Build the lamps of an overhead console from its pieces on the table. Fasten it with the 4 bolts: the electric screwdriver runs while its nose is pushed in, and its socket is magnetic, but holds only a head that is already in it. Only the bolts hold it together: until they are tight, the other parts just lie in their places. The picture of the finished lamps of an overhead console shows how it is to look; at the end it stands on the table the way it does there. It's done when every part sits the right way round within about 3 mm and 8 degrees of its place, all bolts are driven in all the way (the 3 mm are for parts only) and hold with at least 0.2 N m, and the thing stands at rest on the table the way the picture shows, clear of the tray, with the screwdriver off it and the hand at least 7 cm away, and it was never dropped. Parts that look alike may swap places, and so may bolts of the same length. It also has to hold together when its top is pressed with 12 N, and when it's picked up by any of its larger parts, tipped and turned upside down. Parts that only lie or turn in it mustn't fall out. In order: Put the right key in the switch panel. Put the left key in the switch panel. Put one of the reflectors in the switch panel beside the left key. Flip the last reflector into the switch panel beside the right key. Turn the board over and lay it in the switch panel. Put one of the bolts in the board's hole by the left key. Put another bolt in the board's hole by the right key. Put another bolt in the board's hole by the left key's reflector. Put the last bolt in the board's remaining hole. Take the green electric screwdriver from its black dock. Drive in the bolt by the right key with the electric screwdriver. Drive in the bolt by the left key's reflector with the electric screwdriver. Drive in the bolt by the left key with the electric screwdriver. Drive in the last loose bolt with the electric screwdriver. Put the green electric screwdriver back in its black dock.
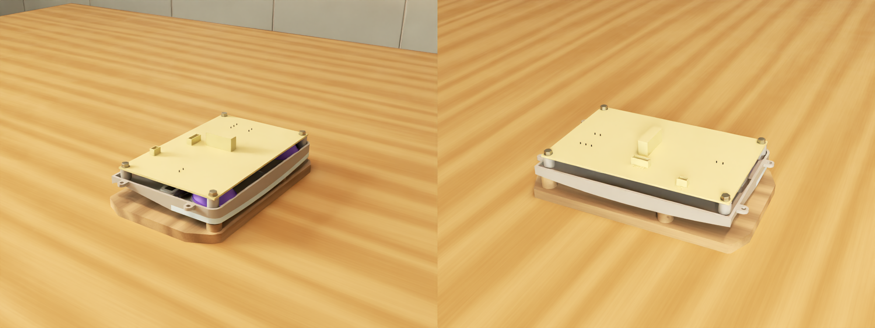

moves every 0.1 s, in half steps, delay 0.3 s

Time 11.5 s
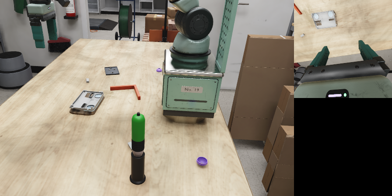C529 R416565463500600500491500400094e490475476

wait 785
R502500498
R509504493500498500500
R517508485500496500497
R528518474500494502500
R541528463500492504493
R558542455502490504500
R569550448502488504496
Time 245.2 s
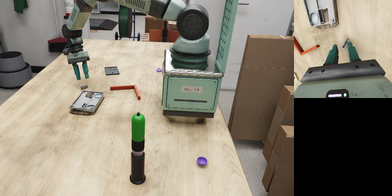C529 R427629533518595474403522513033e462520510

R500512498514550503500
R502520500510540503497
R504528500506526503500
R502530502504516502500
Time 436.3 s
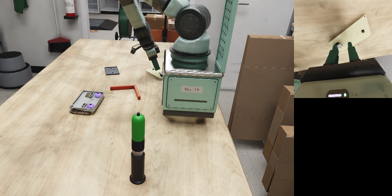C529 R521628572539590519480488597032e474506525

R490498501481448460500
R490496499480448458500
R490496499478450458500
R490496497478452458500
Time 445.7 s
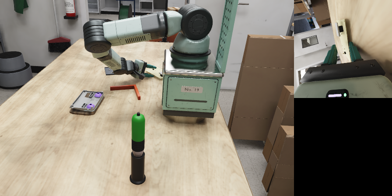C529 R517635575577533554473594481040e456563483

hold
hold
hold
hold
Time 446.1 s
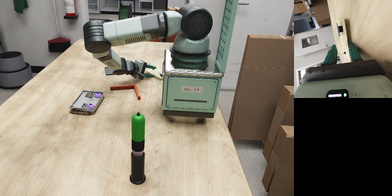C529 R517635575577533554473594481040e456563483

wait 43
R504500502
R506500503
R510500505
R510498505
R512500505
R512502505
R508502505
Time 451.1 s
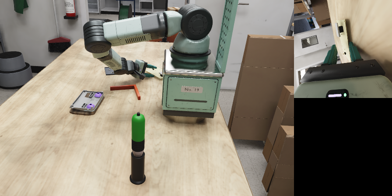C529 R518635575577533554473594481040e456563483

R502500502
hold
hold
hold
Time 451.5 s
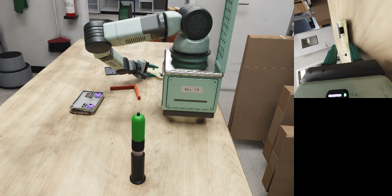C529 R520635576577533554473594481040e456564484

hold
hold
hold
R500500500500500500460
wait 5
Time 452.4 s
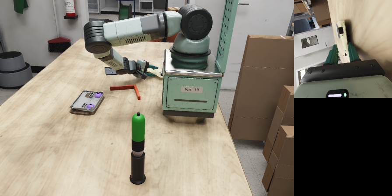C529 R520635577577533554473594481026e456564484

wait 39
R500498500
R500490500
R498478500
R498464500
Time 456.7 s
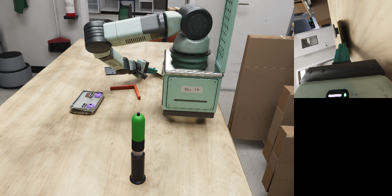C529 R520635577577533554473594481000e456564484

R498448500
R500428498
R502416498
R500414498498498498500
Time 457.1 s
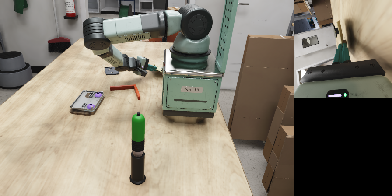C529 R520630577577533554473594481000e456561484

R494420499492496495500
R484430499485492489500
R472450494475486482500
R461468489466480475500
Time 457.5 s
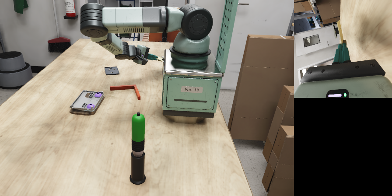C529 R519613576577533554474594479000e455548481

R451482486457474468500
R445494483451470464500
R441500481449470461500
R439502481449470459500
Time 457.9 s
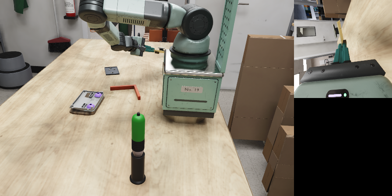C529 R513604575575534556490590459000e456535478

R437502481449468457500
R438502479451468458500
R436500478449468457500
R436500478449468457500
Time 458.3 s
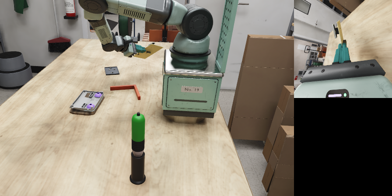C529 R501603571572535560525567430000e458525478

R434500476452468456500
R432502474454466454500
R430500474454466454500
R432500476456468454500
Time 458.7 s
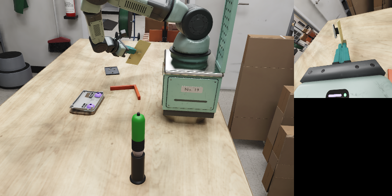C529 R488603566568537563557528422000e460518480

R428500478456468452500
R424500475456468450500
R426498474456468452500
R423500467456468450500
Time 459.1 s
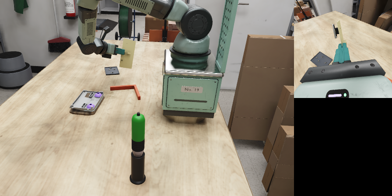C529 R473603561565536567576481437000e461515483

R423502465458468450500
R421500461460468448500
R421498461462468449500
R419502457462468447500
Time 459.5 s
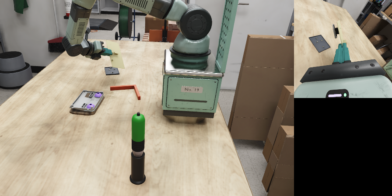C529 R457603555561536570572439468000e460515486

R422508455462468447500
R429516458468472453500
R443526465473478462500
R458542474480484472500
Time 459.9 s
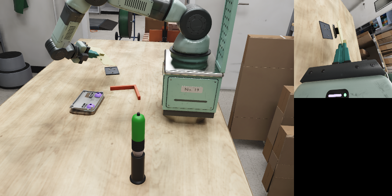C529 R440603547558534574548412503000e459521487

R471558483488488481500
R483574492495494490500
R490582497498496496500
R496580502
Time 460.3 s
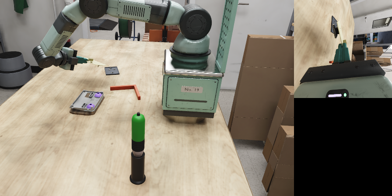C529 R429609540555534576523406525000e456532487

R500576502
R502564504500500500500
R502548502
R502528502
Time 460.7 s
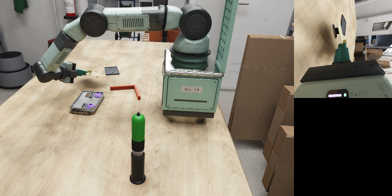C529 R427626540555533577519406527000e455549487

R502516500
hold
R500502498
hold
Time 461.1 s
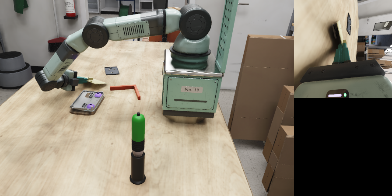C529 R428634540555533577519406527000e456560488

hold
hold
hold
hold
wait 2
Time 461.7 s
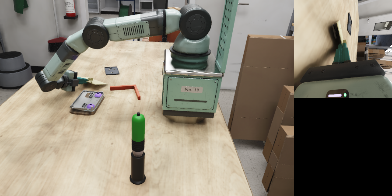C529 R428635540555533577519406527000e456560488

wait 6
R500504500
hold
R502504500
R502504500
R502504500
R500500500
hold
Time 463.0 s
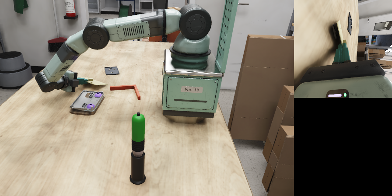C529 R428635540555533577519406527000e456561488

hold
hold
hold
hold
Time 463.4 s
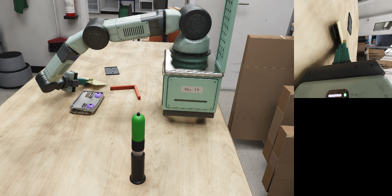C529 R428635540555533577519405527000e456561488

hold
hold
hold
R502500500500500500524
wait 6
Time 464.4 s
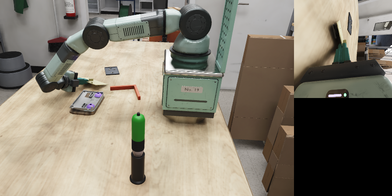C529 R428635540555533577519406527000e456561488

hold
hold
hold
hold
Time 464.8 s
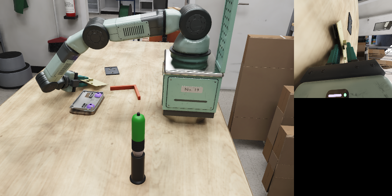C529 R428635540555533577519406527025e456561488

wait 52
R498500498
R496500496
R495498494
R493496489
R489492485
R486490481
R486484481
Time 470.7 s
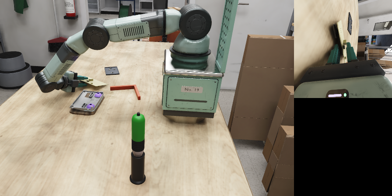C529 R428635539555533577519405527025e456561487

R488476481
R491468487
R495464492500500502500
R500466498497504510500
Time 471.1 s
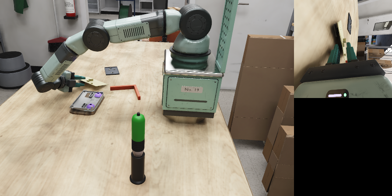C529 R425633536555533577519406527025e456562486

R504470502494508518500
R507478509491512529500
R511490513489516539500
R511500517486524549500
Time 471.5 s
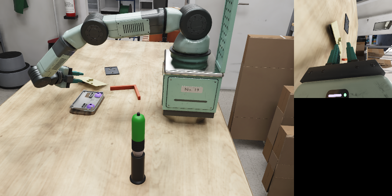C529 R424627534554535576521406528025e455554484

R513510515483530555500
R513514517481536559500
R511512517479540556500
R511512517479542554500
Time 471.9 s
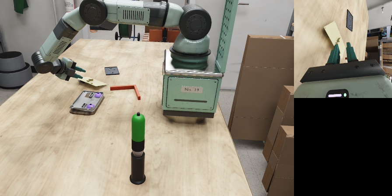C529 R426624536551554567548417530025e455537489

R511512515477544552500
R511512515476544548500
R511510515474548548500
R511508513472550544500
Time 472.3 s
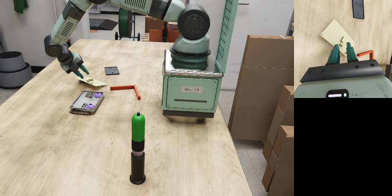C529 R428627540539580546583448520025e460520501

R509506515470550542500
R507506515469550537500
R507506513467550535500
R507508511465546531500
